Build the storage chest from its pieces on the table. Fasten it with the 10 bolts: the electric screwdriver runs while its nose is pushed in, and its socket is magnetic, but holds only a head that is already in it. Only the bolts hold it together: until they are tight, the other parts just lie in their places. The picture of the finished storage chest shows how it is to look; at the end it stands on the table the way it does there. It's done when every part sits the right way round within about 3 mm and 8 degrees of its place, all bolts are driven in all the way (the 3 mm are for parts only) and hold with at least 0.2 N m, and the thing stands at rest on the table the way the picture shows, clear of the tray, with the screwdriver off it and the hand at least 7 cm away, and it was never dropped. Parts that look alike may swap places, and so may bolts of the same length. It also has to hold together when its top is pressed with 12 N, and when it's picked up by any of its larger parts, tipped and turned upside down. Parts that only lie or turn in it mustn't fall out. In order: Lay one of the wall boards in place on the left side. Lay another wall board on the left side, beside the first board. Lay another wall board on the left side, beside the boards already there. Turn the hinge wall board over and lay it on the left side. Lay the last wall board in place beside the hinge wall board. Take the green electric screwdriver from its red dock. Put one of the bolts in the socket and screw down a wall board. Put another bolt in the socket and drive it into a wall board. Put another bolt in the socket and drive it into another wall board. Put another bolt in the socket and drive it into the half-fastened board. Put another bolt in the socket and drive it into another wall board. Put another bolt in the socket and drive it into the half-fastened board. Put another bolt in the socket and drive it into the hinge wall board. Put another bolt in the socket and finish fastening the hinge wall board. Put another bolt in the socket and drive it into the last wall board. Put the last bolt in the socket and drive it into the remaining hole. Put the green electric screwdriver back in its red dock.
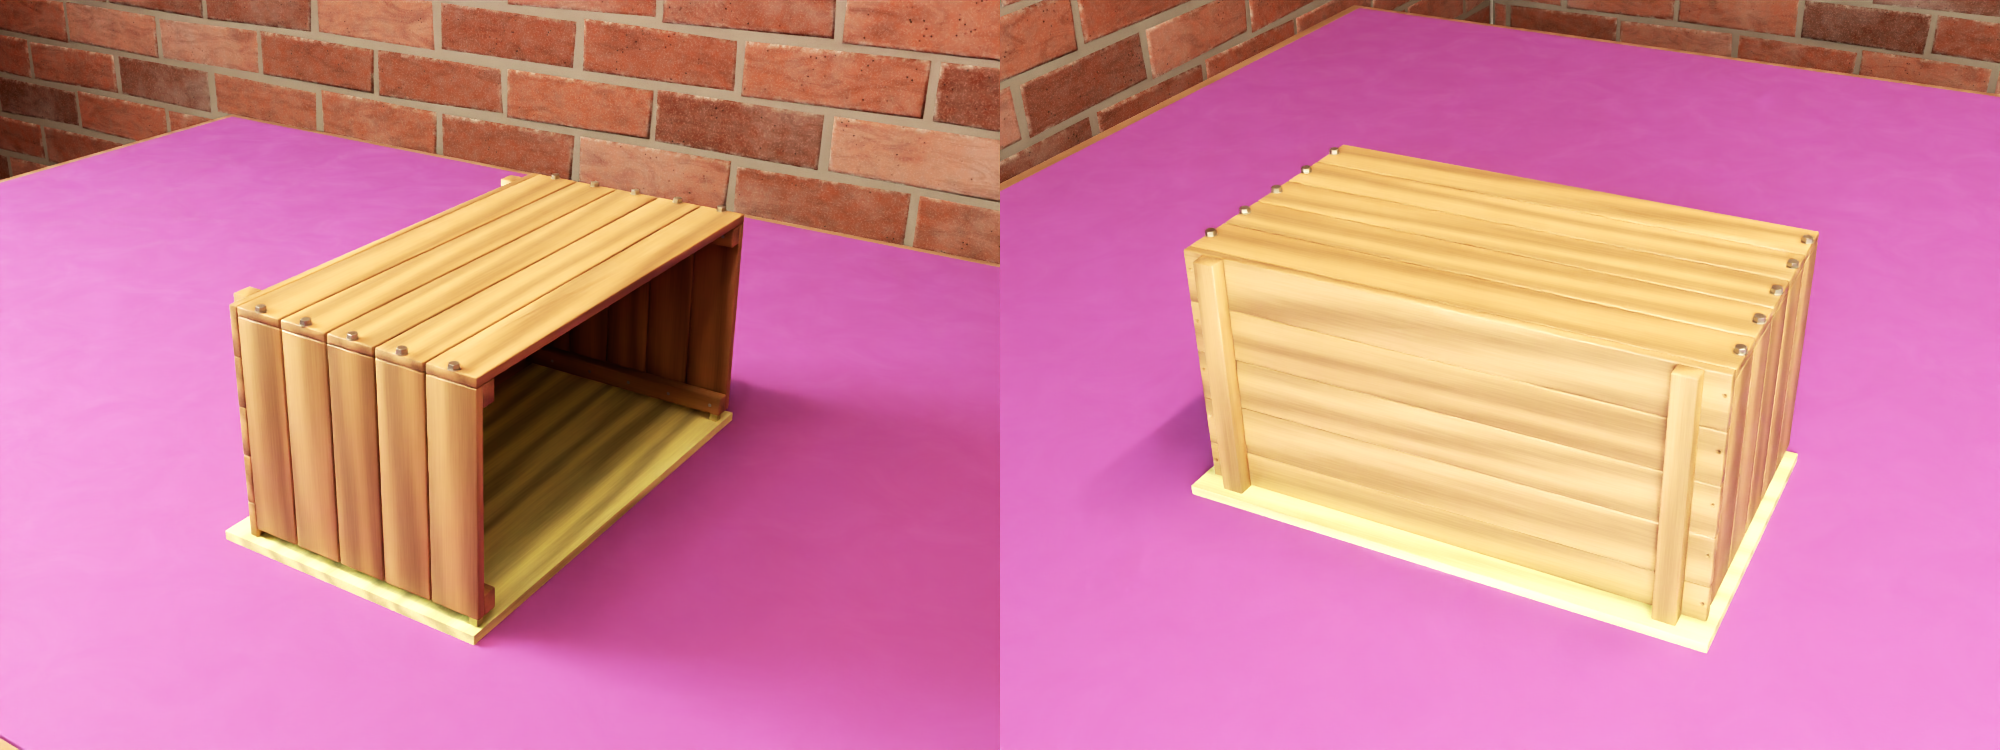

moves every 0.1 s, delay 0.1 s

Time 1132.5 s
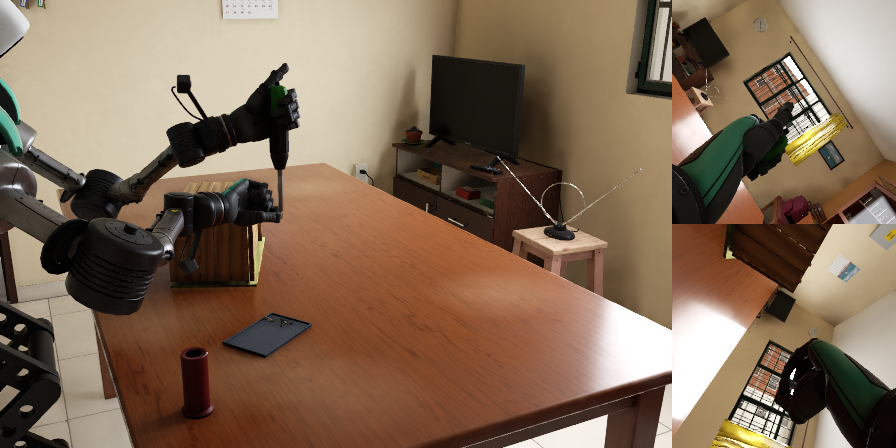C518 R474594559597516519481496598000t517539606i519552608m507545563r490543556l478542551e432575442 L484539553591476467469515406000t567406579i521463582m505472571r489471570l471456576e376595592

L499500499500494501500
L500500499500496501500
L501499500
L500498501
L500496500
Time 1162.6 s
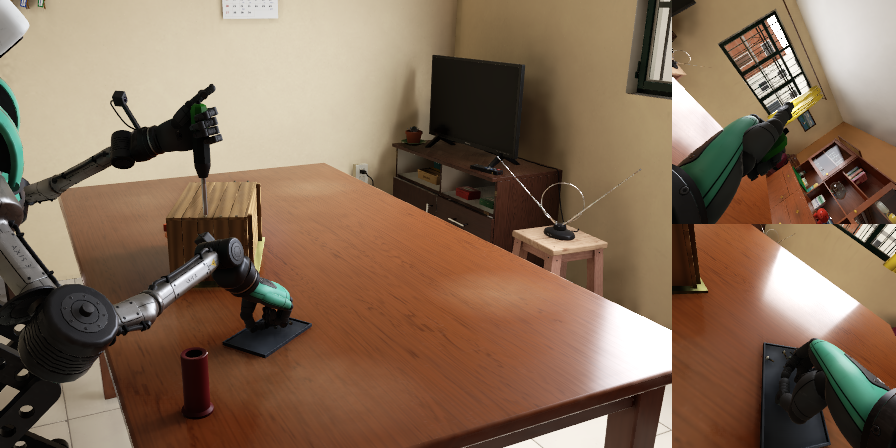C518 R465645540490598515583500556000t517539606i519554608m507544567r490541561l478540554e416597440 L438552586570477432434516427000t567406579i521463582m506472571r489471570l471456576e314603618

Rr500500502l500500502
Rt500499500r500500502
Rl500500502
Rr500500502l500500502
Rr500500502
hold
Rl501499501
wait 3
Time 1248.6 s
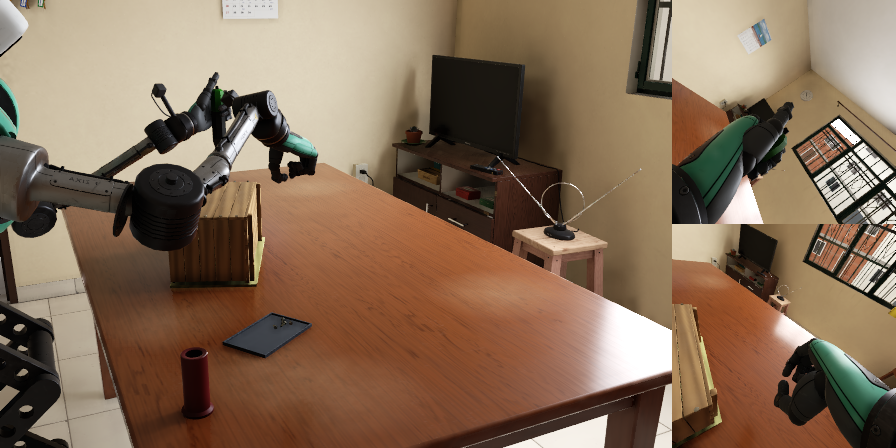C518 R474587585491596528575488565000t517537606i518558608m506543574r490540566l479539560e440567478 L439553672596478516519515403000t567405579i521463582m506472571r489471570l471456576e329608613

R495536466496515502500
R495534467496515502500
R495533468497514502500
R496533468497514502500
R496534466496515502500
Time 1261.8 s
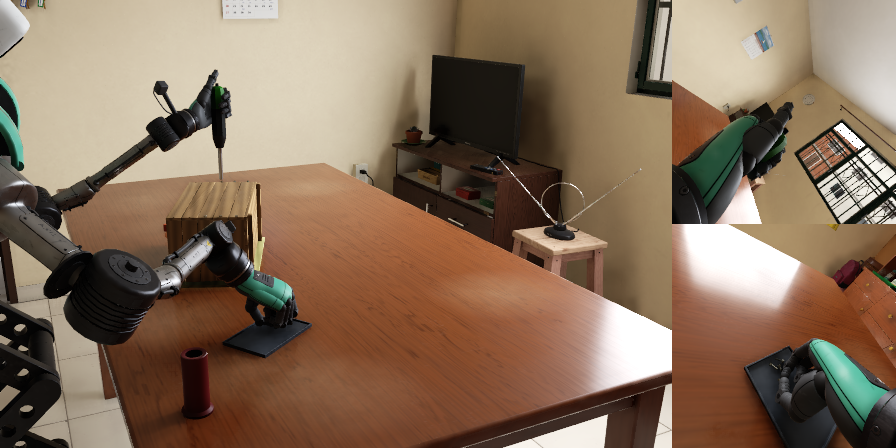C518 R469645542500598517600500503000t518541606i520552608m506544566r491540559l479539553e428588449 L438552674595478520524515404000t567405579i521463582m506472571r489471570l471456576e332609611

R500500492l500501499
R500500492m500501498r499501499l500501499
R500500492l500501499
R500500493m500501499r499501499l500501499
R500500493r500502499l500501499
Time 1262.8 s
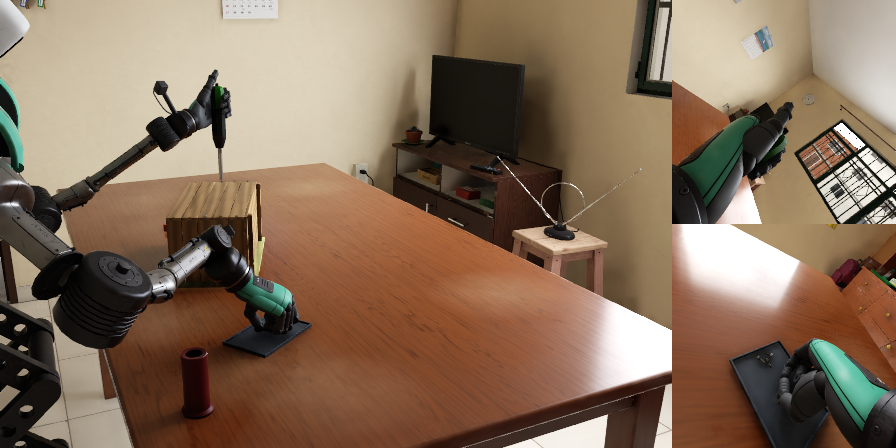C518 R470645537500598517600500503000t517539606i519554608m506543569r490541561l479540555e426587444 L438552674595478520524515404000t567405579i521463582m506472571r489471570l471456576e332609611

Rm500500502r500500502l500500502
Rm500500502r500500502
Rm500500502l500500502
Rm500500502
Rm500500502r500500501
Rl501499501
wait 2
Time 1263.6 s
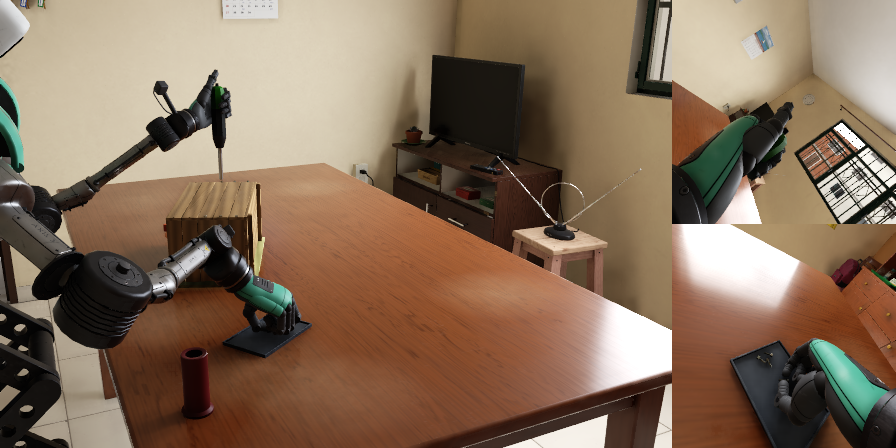C518 R470645537500598517600500503000t517536606i518558608m506543574r490540566l479539560e426587444 L438552674595478520524515404000t567405579i521463582m506472571r489471570l471456576e332609611

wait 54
R500499499 L500494499
R500498499 L500486499
R500497499 L502479491500502500500
R500497499 L506475478500505501500e500491512
R499496499 L510476465500507501500e501491510
R499496499 L514480457500509501500e503493507
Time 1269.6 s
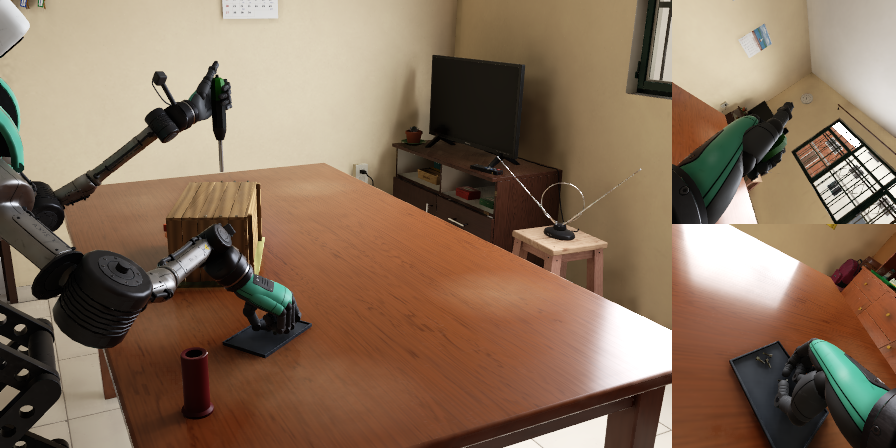C518 R470645537500598517600500503000t517536606i518558608m506543574r490540566l479539560e426587444 L440545670596477517521515403000t567405579i521463582m506472571r489471570l471456576e333607614

R500495499 L517483454500510501500e506495505
R500495499 L518484452500511501500e509496504
R500493499 L517484451500511501500e511496503
R500493499 L516484452500511500500e513495503
R500492500 L516483453500511500500
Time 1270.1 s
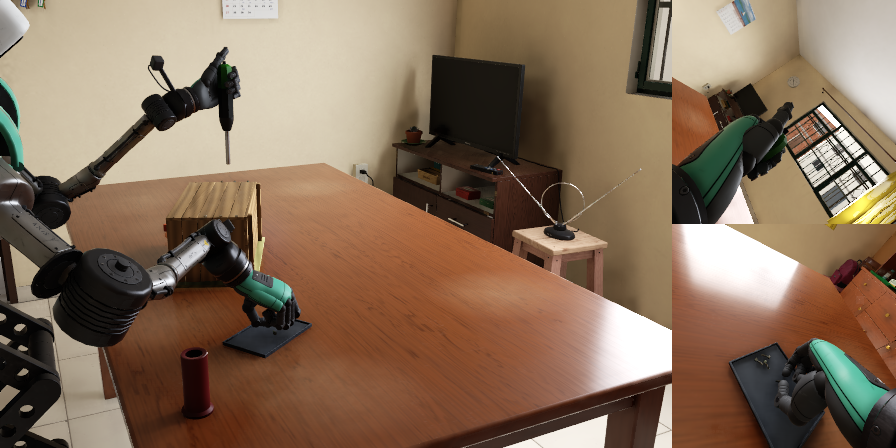C518 R470642536499598517600500503000t517536606i518558608m506543574r490540566l479539560e427586443 L448536646598478500504515401000t567405579i521463582m506472571r489471570l471456576e337604615

R500491500 L517484452500511501500e518494501
R500491499 L516484452500511501500e519493500
R500491497 L515485452500511501500e520493499
R500491496 L515485453500510501500e521493498
R501491496 L515485453500510501500
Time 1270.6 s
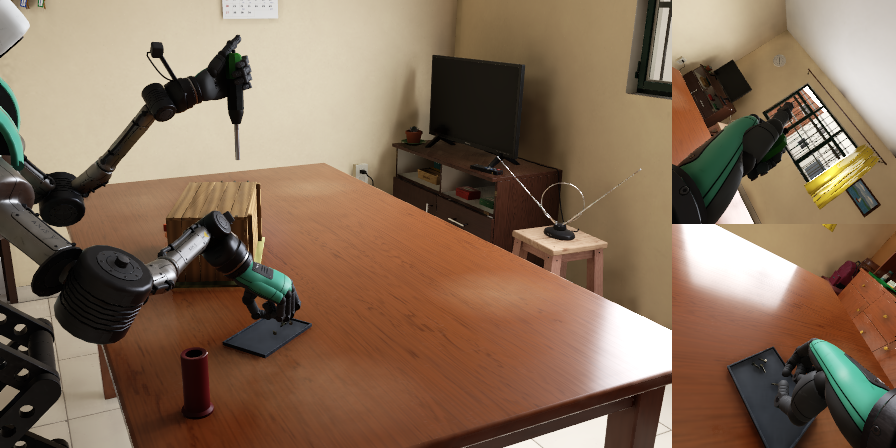C518 R470638536500598517600500503000t517536606i518558608m506543574r490540566l479539560e427585442 L457529620596477482485514402000t567405579i521463582m506472571r489471570l471456576e347602614

R501494496 L515486453500511501500e523492494
R500499496500501501500 L517486451500511501500e524491493
R499503497 L518486451501511500500
R499504498 L518486453501511500500e526490490
R499505499 L518486454500511501500
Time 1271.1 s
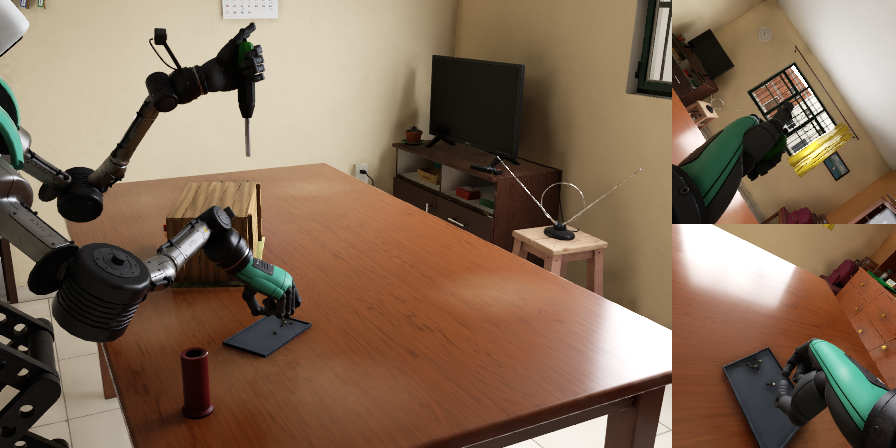C518 R470636534499598517600501502000t517536606i518558608m506543574r490540566l479539560e427583441 L465522595591477465467514407000t567405579i521463582m506472571r489471570l471456576e360598610

R500504500 L517485453500510501500e526487488
R500503500 L516485453500510501500e524484489
R500503499 L514486455500510501500e520479498
R499503499 L512489462500508501500e516478503
L509492474501506500500e511480507
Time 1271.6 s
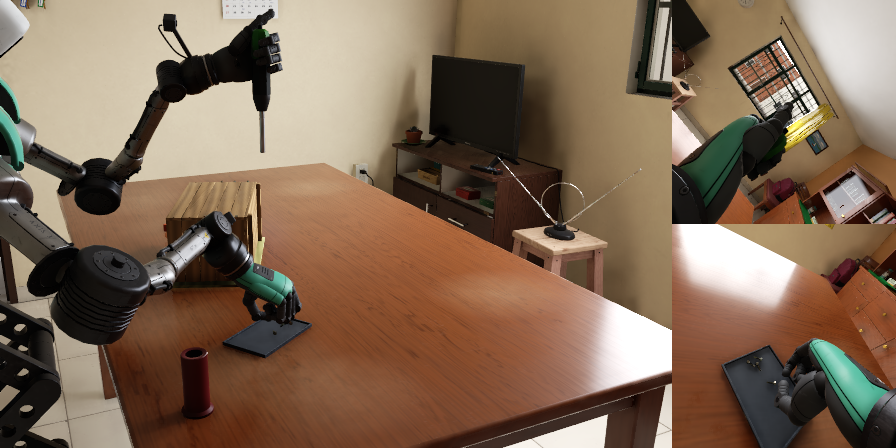C518 R470639534499598517600501502000t517536606i518558608m506543574r490540566l479539560e427584441 L474515570583477449450513414000t567405579i521463582m506472571r489471570l471456576e373591604

R499501500 L506496485e506486507
hold
hold
hold
hold
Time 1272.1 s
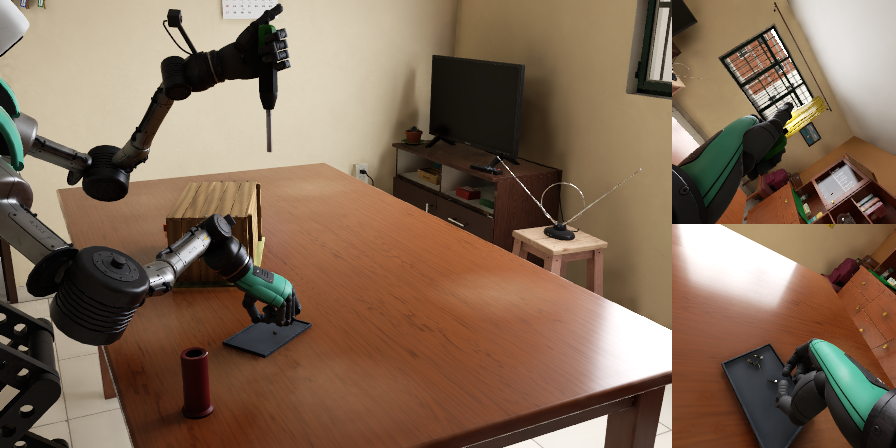C518 R470640534499598517600501502000t517536606i518558608m506543574r490540566l479539560e427584441 L477513562580477444446514417000t567405579i521463582m506472571r489471570l471456576e376585606

hold
R500499500
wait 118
R500501501500497500500
R500503503500493500500
R500505505500489499500
R499506507501485499500
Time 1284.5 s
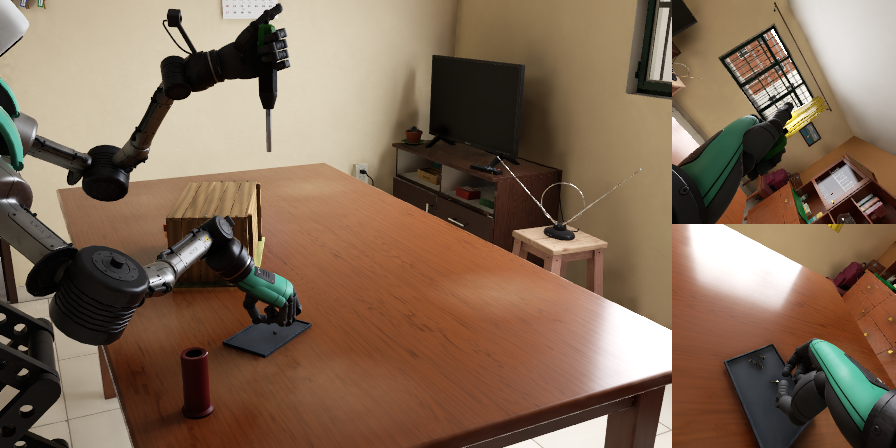C518 R470640535498598517600501509000t517536606i518558608m506543574r490540566l479539560e427584441 L477513562580477444446514417000t567405579i521463582m506472571r489471570l471456576e376585606

R498507507501484500500e502495497
R498507506500485500500
R499507504500490500500
R500506501500495500500
R499506500 L499498499
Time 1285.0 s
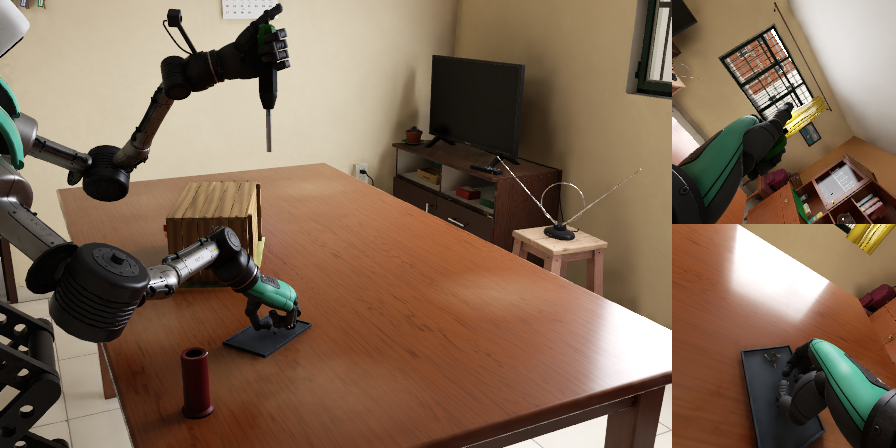C518 R470644538494598516595500531000t517536606i518558608m506543574r490540566l479539560e427583440 L477513562580477444446514417000t567405579i521463582m506472571r489471570l471456576e376585606

R499505500
R499504500
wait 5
Ri500499500
hold
hold
R499501500
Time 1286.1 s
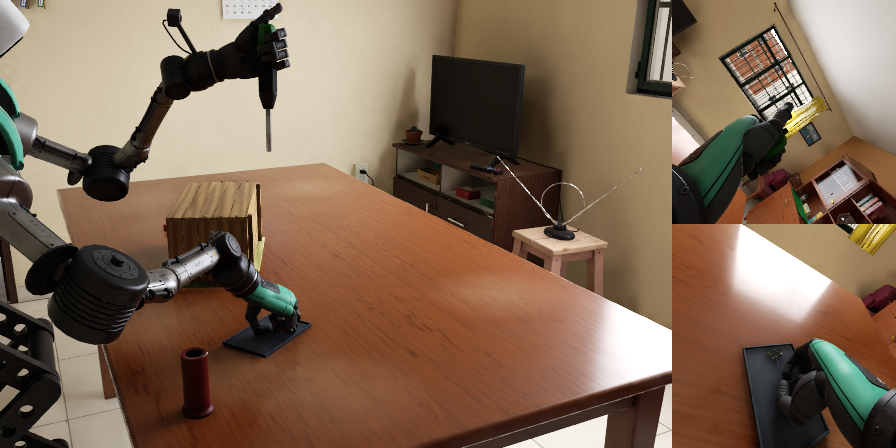C518 R469646538494598516595500532000t517536606i518557608m506543574r490540566l479539560e427583440 L477513562580477444446514417000t567405579i521463582m506472571r489471570l471456576e376585606

hold
hold
Rt500500501
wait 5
Ri500501500
Rt501499501
hold
hold
L500499500
Rt500498502i500500501
hold
hold
Rt500498501
hold
Rt500501500i500497500
Rt500504500i500495500
hold
Ri501496500
Rt500503500
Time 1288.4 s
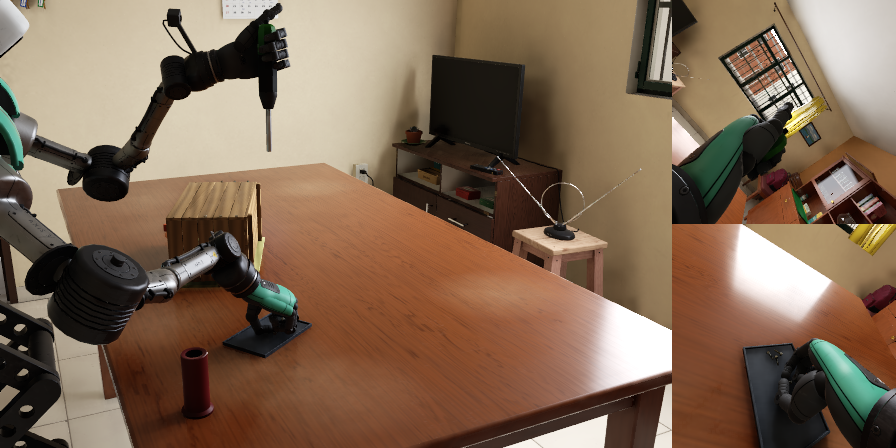C518 R469646538494598516595500532000t518540606i519554608m506543574r490540566l479539560e427583440 L477513562580477444446514417000t567405579i521463582m506472571r489471570l471456576e376585606

Rt500499500i500499500
Rt500502498i500497498m500500499r500500498l500500498
Rt500503497i500496497m500500497r500500497l500500497
Rl501500497
R499501500t501504498i501496498m500500497r500500497l501500497
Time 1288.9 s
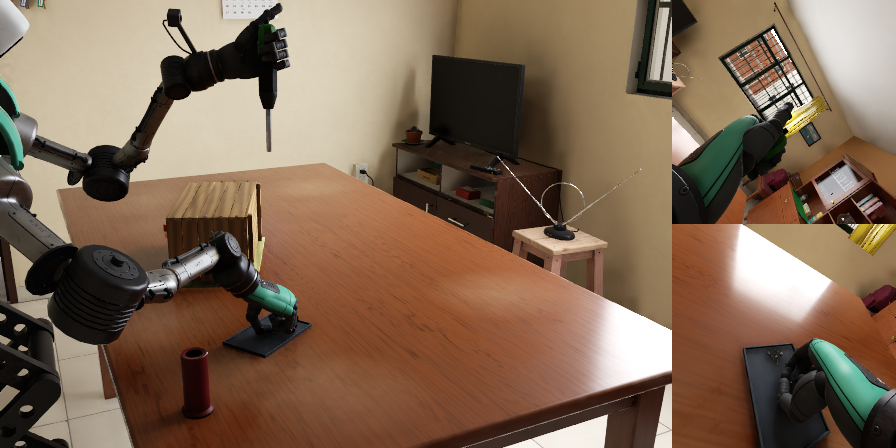C518 R469646538494598516595500532000t518540606i519553608m506543573r490540565l479539558e427584440 L477513562580477444446514417000t567405579i521463582m506472571r489471570l471456576e376585606

Rm500500497r500500497
Rm500500497l500500498
Rm500500497r500500497l500500498
Rm500500497l500500498
Rt500504498m500500497r500501497l500501498
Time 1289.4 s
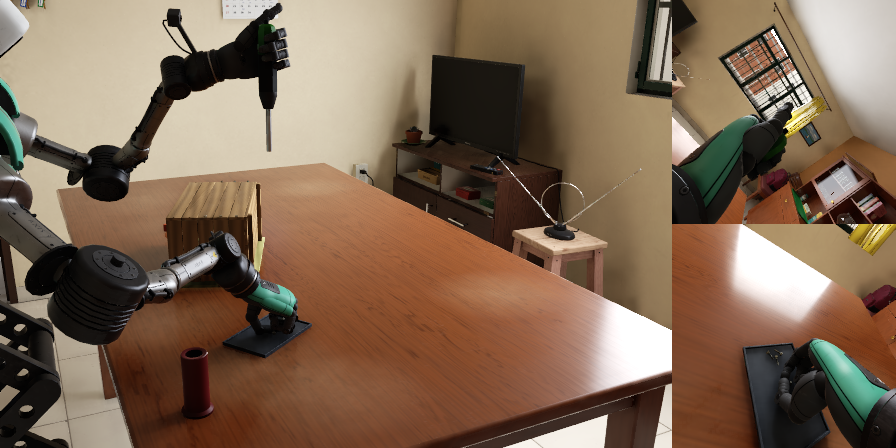C518 R469646538494598516595500532000t518539606i519552607m507543568r490540561l479539555e427584440 L477513562580477444446514417000t567405579i521463582m506472571r489471570l471456576e376585606

Rm500500497l500501498
Rr500501498
Rm500501498r500501498l500501499
hold
Rm500501499r499501499l500501499 L499498499
R499500500m500501499r499501499l500501499 L499497497
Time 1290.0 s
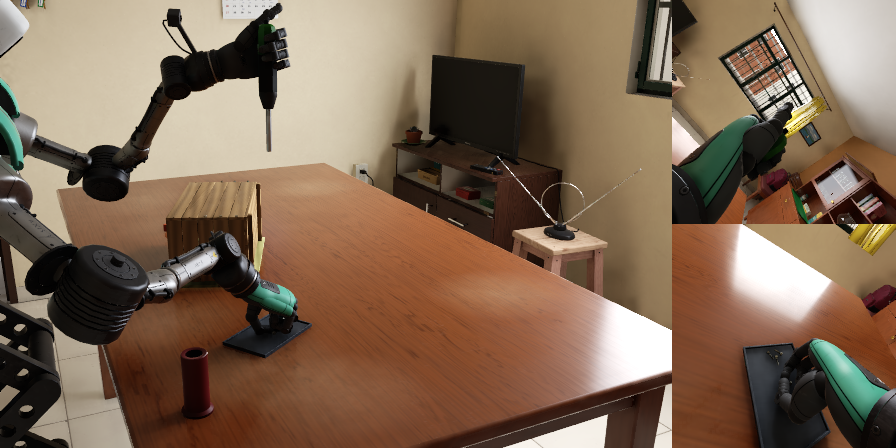C518 R469646538494598516595500532000t518539606i519552607m507544563r490542557l479541552e427584440 L477513562580477444446514417000t567405579i521463582m506472571r489471570l471456576e376585606

R499494500 L499496494501499501500
R500486500500499499500r500501499 L499495492
R501477502498497496500 L498495489500498500500
R500473505496494492500 L497495485500498500500
R500475507494491489500 L497496483501498501500
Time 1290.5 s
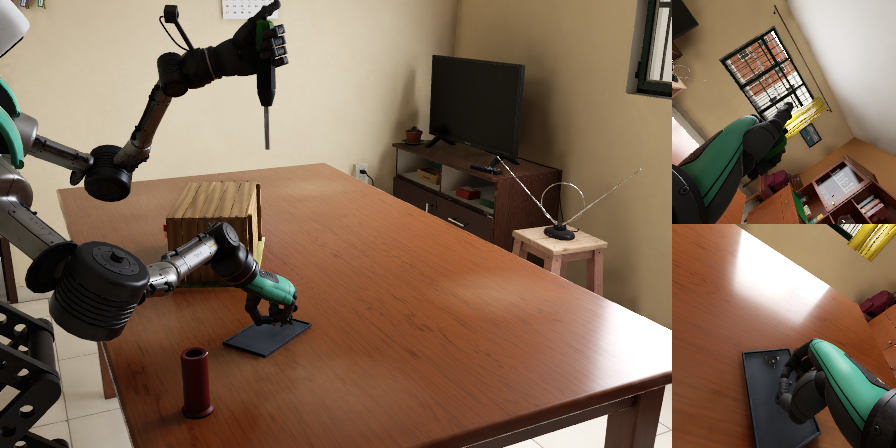C518 R469640538497599514594498535000t518539606i519552608m507545563r490543556l478542551e427582439 L477511558581477446448514416000t567405579i521463582m506472571r489471570l471456576e378585603

R498481508492490487500 L497496481501498501500e508497489
R498484509491489486500 L497498480500497500500
R499485508492489486500 L498500479500497500500
R500484508492489486500e506494506 L498501479500497501500e507499486
R500486507492489486500 L497500479501497501500
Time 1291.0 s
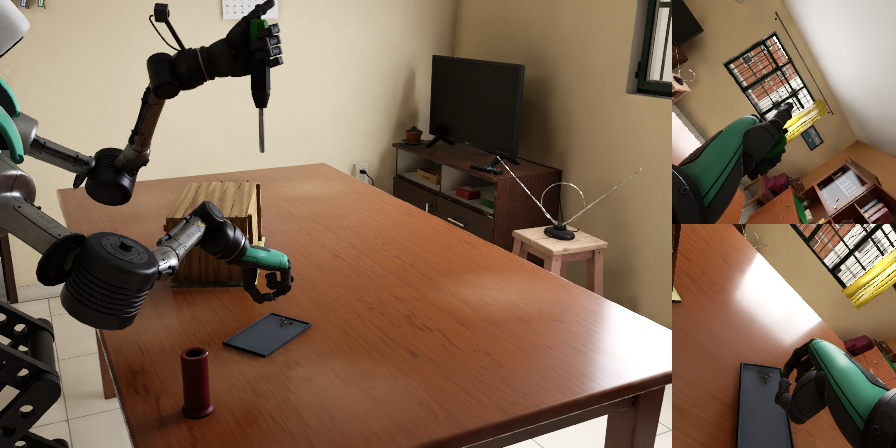C518 R470631542519598502583483553000t518539606i519552608m507545563r490543556l478542551e430580442 L476511549583477450452514414000t567405579i521463582m506472571r489471570l471456576e382585596

R500485508492489486500 L496500479501497500500
R500485508492490486500 L496501479500497500500e507495491
R499485508492490486500 L496504479500497501500e506491497
R499485508492489486500t501504498 L497506481501497501500e505492497
R499485507492489486500 L497508481501498501500e505493496
